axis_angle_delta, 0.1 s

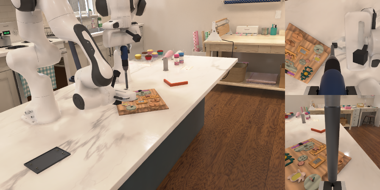R 487 -210 160, 14 98 -15, 99 -14 0, 2. L 489 -198 350, 1 -1 -100, -25 -97 0, 35. Camera 1167 -1151 567, -50 80 -35, 86 51 -6

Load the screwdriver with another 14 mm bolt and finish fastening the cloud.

right position: 0.0 0.0 0.1; rotation: 0.00 0.00 -1.00 2.5; gripper: 0.0
left position: 0.0 0.0 0.0; rotation: -0.60 -0.72 0.35 0.1; gripper: 2.5
